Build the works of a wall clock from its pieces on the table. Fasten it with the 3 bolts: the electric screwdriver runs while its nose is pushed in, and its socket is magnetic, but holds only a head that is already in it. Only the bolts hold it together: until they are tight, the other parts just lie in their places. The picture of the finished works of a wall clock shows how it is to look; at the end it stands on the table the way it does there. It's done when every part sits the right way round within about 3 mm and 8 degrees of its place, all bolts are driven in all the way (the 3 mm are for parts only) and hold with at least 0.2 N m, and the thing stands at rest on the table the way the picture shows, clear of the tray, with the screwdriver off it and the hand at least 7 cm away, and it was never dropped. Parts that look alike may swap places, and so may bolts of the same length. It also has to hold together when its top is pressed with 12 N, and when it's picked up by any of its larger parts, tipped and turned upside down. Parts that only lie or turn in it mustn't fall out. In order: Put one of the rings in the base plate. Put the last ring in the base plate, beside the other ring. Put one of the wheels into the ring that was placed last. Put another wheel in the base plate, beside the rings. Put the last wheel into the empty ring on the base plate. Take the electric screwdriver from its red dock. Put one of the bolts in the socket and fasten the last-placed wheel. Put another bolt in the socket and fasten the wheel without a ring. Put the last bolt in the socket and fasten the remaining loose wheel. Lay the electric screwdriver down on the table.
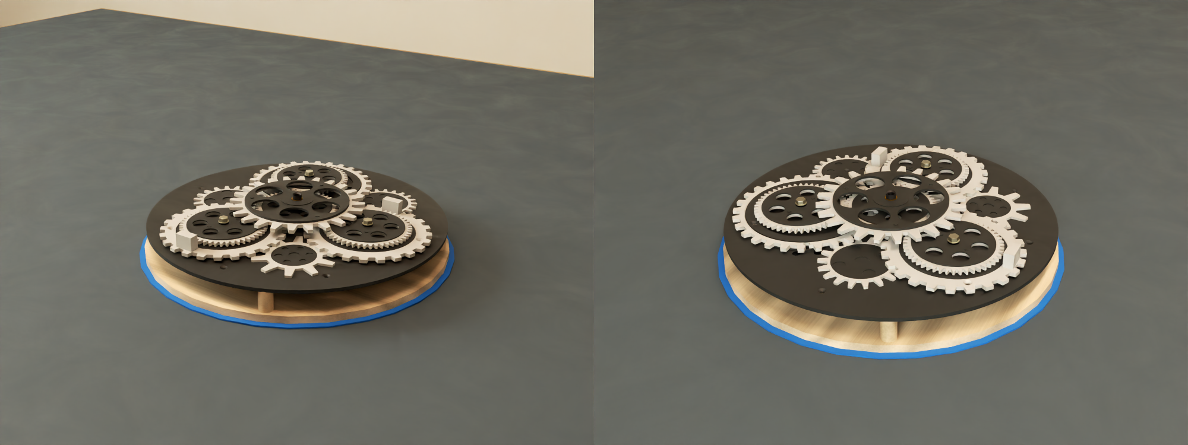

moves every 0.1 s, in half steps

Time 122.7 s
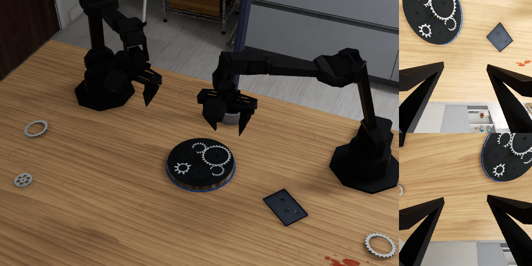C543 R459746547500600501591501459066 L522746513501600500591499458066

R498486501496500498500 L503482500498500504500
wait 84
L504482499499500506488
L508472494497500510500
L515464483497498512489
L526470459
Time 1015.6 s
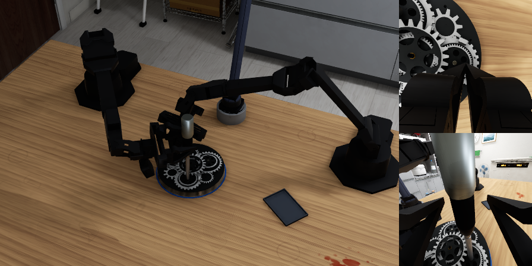C543 R497761523599504516516490402066 L483801546472594480411482542000

R500396510485498494500 L491424495500500510500
R500390510 L501416492
R502394509 L514414492502498512500
R500400510489500496500 L538416487
R500408510492504496500 L563428483500498510500
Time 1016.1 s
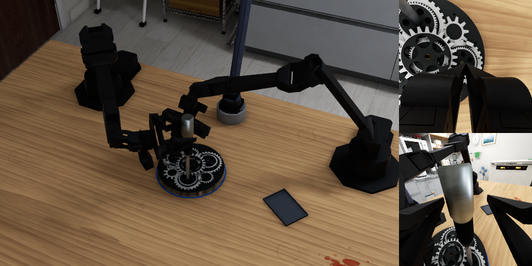C543 R497752523599504516516490402066 L487797545473594480410483541000

R499416508492514496500 L576436480
R498426507489524496500 L583442479499498511500
R496436508490534497500 L586450480
R495444509490540497500 L585458481500498510500
R495450509490542497500 L577466484500498510500
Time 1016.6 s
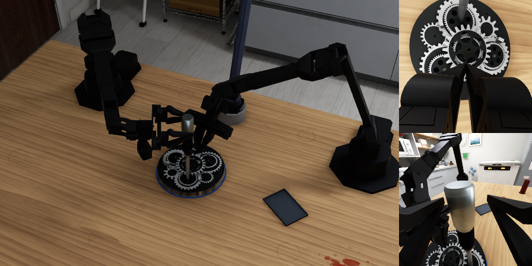C543 R496748522600505498498490401066 L505796541473594479410484540000

R495454509490544497500 L567476488
R495456509490544497500 L549494491501498507500
R492456509492546499500 L533514494500498503500
R492456509492546499500 L516514495
R491458507492546499500 L504504499500500503500
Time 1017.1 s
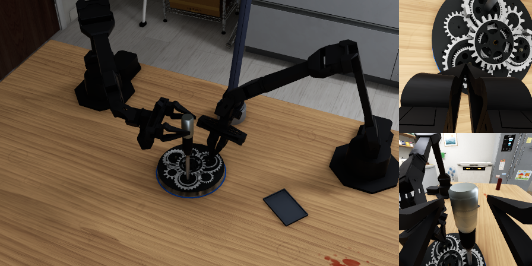C543 R495747522595506468469488406066 L514801540475594478409485539000

R491460507493540498500
R491462507493534498500 L497492500
R492460509495524497500
hold
R497458510493508495500
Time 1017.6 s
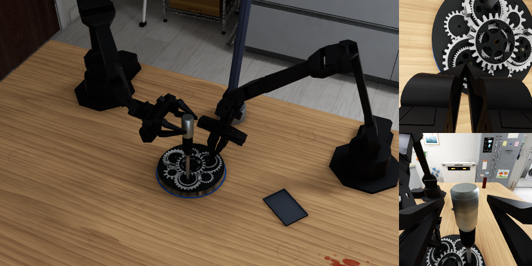C543 R494748522587507451452488413066 L514801540475594478409484539000

R497458510492504496500
hold
hold
hold
hold
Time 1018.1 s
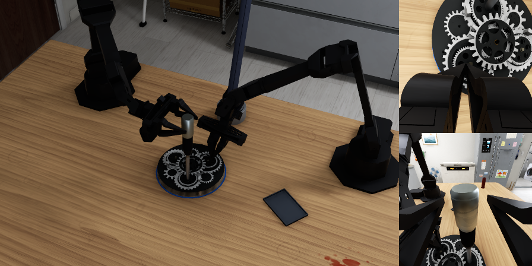C543 R494748522586507450451488413066 L514801540475594478409485539000

hold
hold
hold
hold
hold
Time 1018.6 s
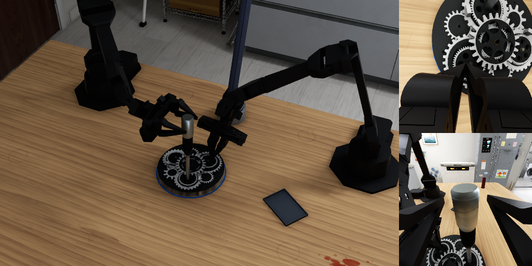C543 R494748522586507450451488413066 L514801540475594478409485539000

hold
hold
hold
hold
hold
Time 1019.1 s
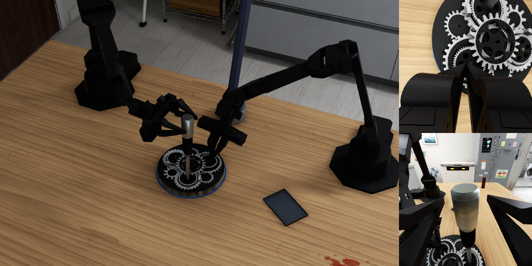C543 R494748522586507450451488413066 L514801540475594478409485539000

hold
hold
hold
hold
hold
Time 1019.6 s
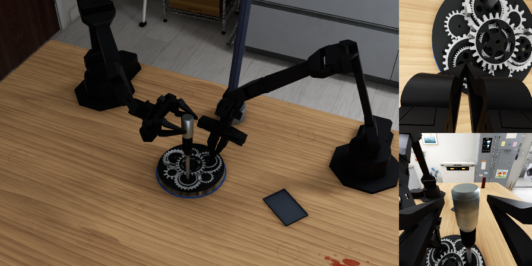C543 R494748522586507450451488413066 L514801540475594478409485539000

hold
hold
hold
hold
hold
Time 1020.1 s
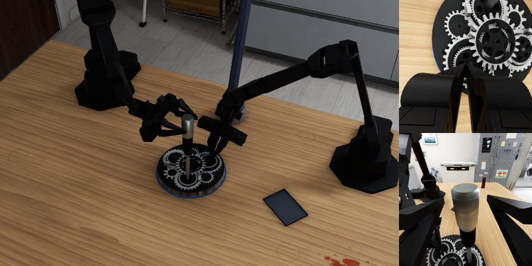C543 R494748522586507450451488413066 L514801540475594478409485539000

hold
hold
hold
hold
hold
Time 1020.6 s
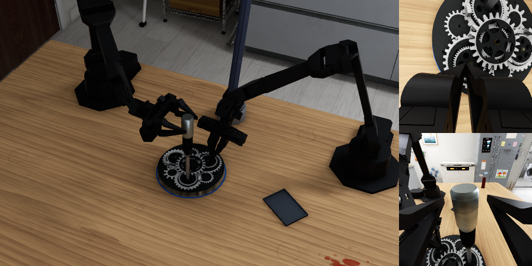C543 R494748522586507450451488413066 L514801540475594478409485539000

hold
hold
hold
hold
hold
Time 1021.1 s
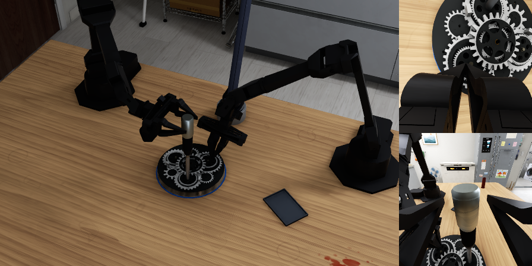C543 R494748522586507450451488413066 L514801540475594478409485539000

hold
hold
hold
hold
hold
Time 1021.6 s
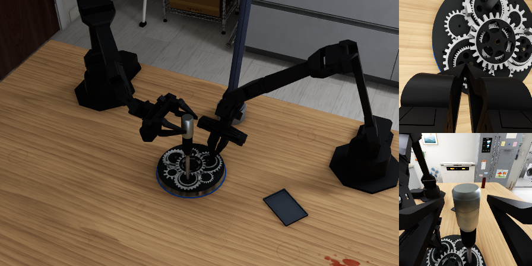C543 R494748522586507450451488413066 L514801540475594478409485539000

hold
hold
hold
hold
hold
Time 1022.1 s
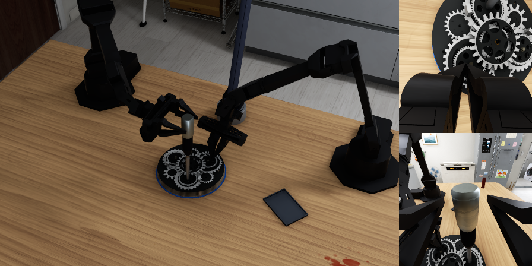C543 R494748522586507450451488413066 L514801540475594478409485539000

hold
hold
hold
hold
L493488501
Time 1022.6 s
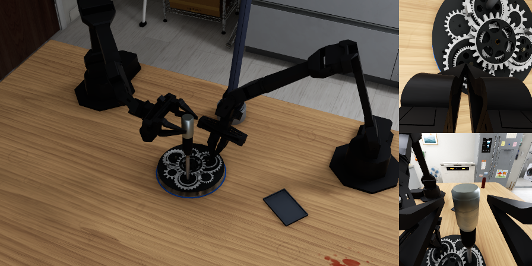C543 R494748522586507450451488413066 L514801540475594478409485539000

L491486502
L487486506
R495458507 L482484509
R495454504 L482486512
R496448501 L480490511
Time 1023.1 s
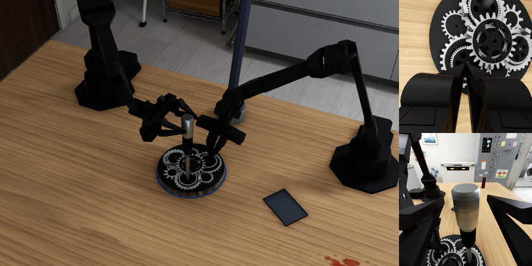C543 R494748522587508450451488413066 L513801541475594478409485539000

R497444500 L486496508
R496442498 L491502505
L498506504500500500500
R496448501 L498508504
L502512506499500498500
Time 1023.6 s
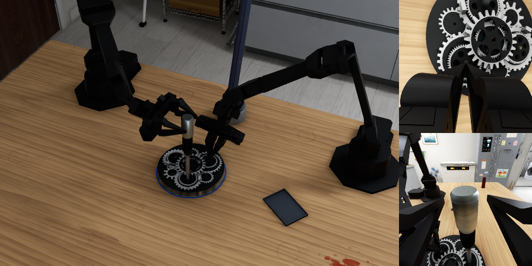C543 R494747522587508451452489413066 L512801541475594478409485539000

L505516506500500497500
L508520507501500494500
R494448502 L509524505
R494448502489502496460 L512530506501500492500
R494448502491502495460 L515534506500500490500
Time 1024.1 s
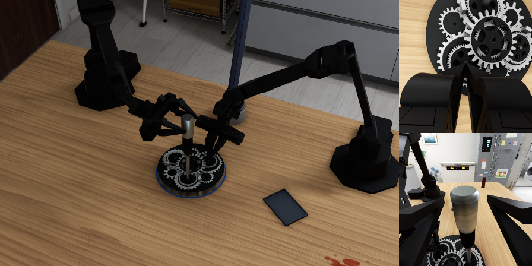C543 R494747522587508451451489413066 L512802541475594478409485539000

R494448502491502495460 L517538505501500489500
L519542505500500487500
L521544504502500486500
R495450504491502495461 L524546504
L524548504
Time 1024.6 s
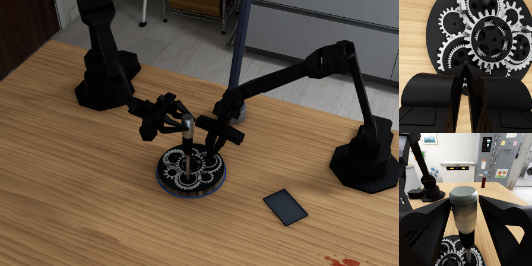C543 R494747522586508450451489413036 L512802541475594478409485540000

R495450504
L524548504502498486500
hold
hold
hold
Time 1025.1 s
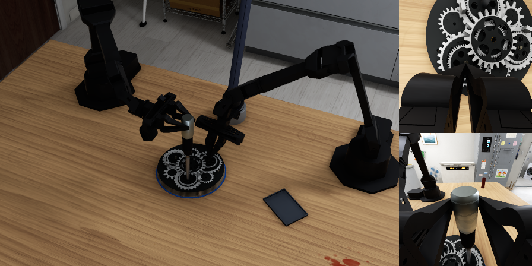C543 R494747522586508450451489413034 L512802541475594478409485540000

hold
hold
hold
hold
hold
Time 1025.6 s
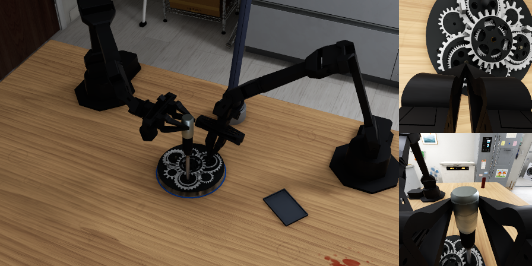C543 R494747522586508450451489413034 L512802541475594478409485540000

hold
hold
hold
hold
hold
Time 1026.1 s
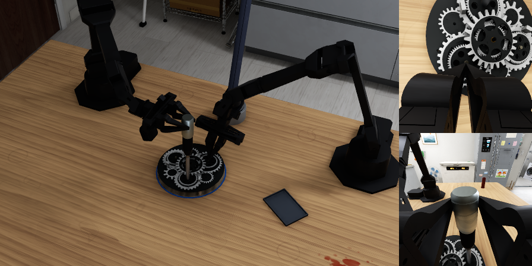C543 R494747522586508450451488413034 L512802541475594478409485540000

hold
hold
hold
hold
hold
